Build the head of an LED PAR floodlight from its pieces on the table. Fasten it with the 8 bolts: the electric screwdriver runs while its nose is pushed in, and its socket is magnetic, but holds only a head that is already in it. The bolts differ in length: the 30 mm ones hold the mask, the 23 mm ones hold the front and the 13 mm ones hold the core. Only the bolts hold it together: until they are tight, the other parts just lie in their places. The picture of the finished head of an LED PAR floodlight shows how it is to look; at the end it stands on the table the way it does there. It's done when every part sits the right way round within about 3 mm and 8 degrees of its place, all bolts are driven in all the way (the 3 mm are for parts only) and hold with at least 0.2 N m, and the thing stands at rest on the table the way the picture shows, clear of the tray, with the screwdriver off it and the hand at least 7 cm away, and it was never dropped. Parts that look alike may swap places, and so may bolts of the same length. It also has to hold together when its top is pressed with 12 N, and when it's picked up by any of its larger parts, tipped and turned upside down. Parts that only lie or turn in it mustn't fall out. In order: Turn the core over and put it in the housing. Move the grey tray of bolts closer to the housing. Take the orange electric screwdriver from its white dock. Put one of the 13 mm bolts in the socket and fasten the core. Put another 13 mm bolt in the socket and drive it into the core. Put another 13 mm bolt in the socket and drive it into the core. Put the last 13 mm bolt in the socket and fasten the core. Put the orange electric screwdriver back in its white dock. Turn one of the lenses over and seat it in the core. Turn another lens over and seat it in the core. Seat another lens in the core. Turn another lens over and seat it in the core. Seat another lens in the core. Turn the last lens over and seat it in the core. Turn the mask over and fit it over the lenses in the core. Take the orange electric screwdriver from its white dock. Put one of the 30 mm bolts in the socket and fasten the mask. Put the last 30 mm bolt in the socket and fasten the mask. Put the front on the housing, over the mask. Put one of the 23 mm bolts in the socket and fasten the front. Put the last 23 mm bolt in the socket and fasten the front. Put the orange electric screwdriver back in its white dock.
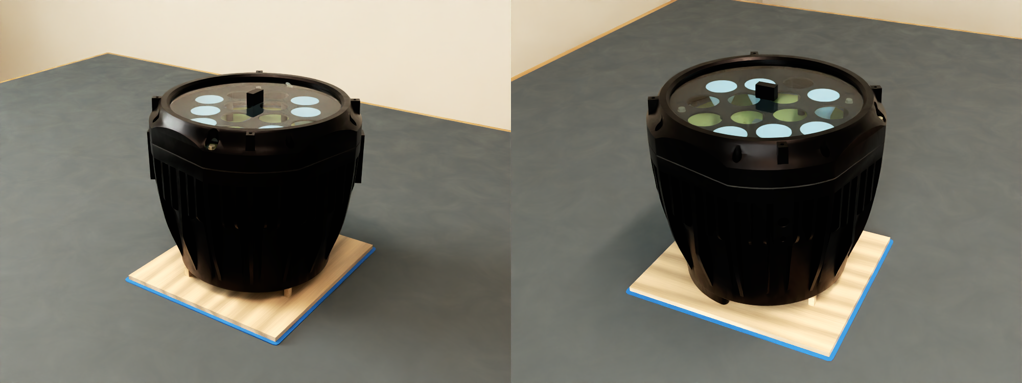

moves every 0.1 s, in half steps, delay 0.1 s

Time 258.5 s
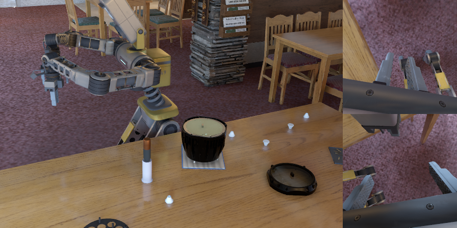C526 R366681706512586451403500475099e364652802 L371695677499600500505500600024e431653638

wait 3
B499500500
B494500500
B488500500
B481500500
B474500501
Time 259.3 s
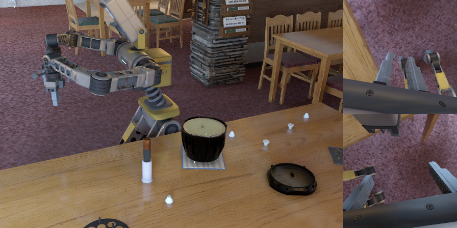C526 R368681707513586451403500475099e367652803 L373695678499600500505500600024e433653639

B467500501
R502498498 L502498498 B461500501
B455500501
B450500501
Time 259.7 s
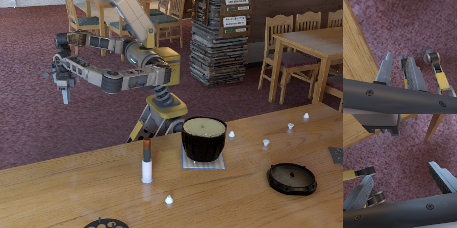C526 R381681712513586451403500475099e379652808 L386695683499600500505500600024e446653645

B446500501
B441500501
B437500501
L502500500 B434500501
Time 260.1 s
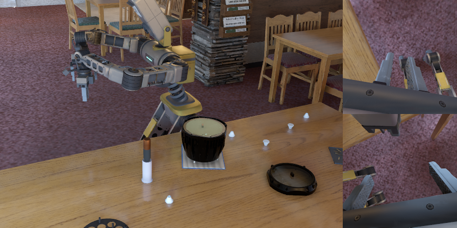C526 R402681721513586451403500475099e400652817 L407695692499600500504500600024e467653654

B432500502
B430500502
B428500501
B427500501
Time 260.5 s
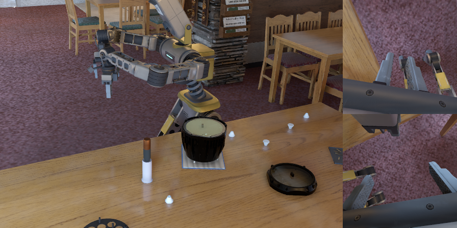C526 R433681734513586451403500474099e434652832 L438695706499600500504500600024e502653669

B427500502
B428500502
B429500501
B431499501
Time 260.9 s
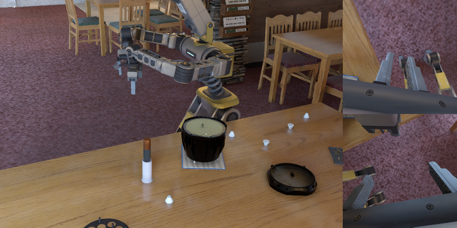C526 R462681747513586452403500474099e462652845 L467695718499600500503500600024e531653682

B434499501
B437500501
B441500501
B445500502
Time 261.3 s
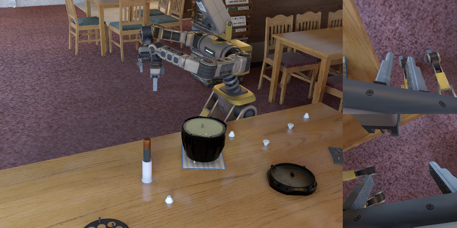C526 R485681758513586451403500474099e481652854 L490695729499600500503500600024e551653691

B450500501
B455500501
B461500501
B467500501
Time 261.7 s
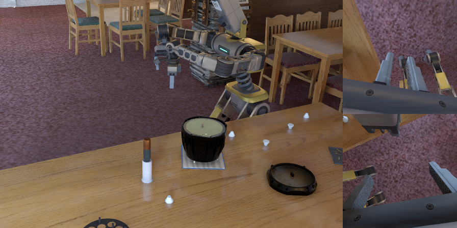C526 R505681767513586452404500473099e501652863 L511695738499600500503500600024e571653701

B474500500
R498502502 L498500502 B480500500
B487500500
B494500501
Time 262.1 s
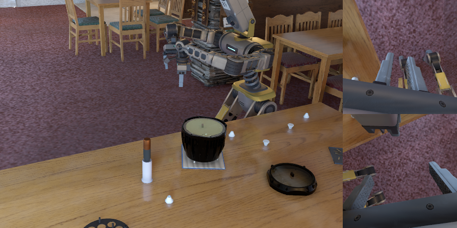C526 R516681772513586452404500473099e513652869 L522695744499600500503500600024e583653706

R501500496 L501502496 B499500505
R504500489500496500500 L506502489500496500500 B500500516
R511500476500492500500 L517500477500492500500 B500500531
R519500463500490500500 L529500465500490500500 B500500545
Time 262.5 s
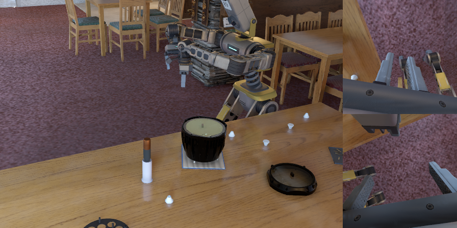C526 R518681770515586452405500470099e512652866 L525695741499600500500500600024e587653705

R522500457500490500500 L534500460500490500500 B500500557
R523500462500490500500 L535500466500490500500 B499500565
R524500470500490500500 L531500475500490500500 B499500571
R518500479500492500500 L524500482500492500500 B500500573
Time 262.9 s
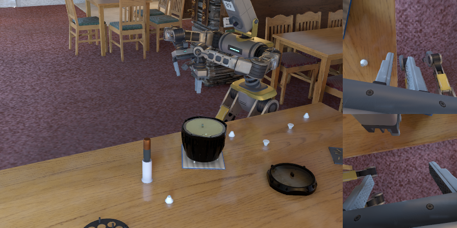C526 R535681743528586458416500445099e506652830 L549695717499600499472501596024e621654695

R510500488 L514500490 B500500572
B500500567
R495498505 L493498505 B500500560
R484498511500504500500 L482500509500504500500 B500500550
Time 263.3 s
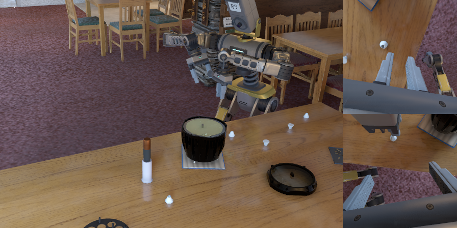C526 R555681725537587466432501427099e507652805 L575695703499600499451500587024e647654697

R474500518500508500500 L469500513500508498500 B500500537
R469500523498510500500e481496535 L461500515500510498500 B500500523
R463500526498512500500 L454500518500512500500
R460500527500512500500 L454500518500512500500
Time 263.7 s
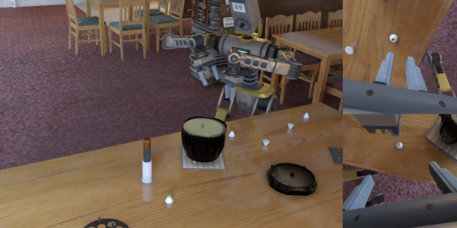C526 R559681721538586467435500424099e505652801 L580695701500600499447500585024e651654700

R469500523500510500500 L463500515500510500500
R483500513 L478500510
R495500505
R498502502502500500500
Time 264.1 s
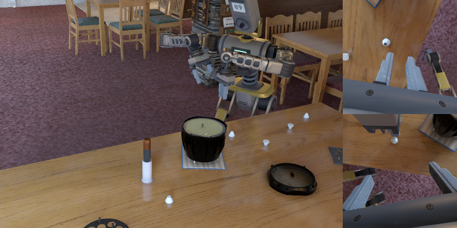C526 R553681726536586464430500429099e502652808 L572695704500600499452500588024e643654702

L500500500
R500500500
hold
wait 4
L503502496
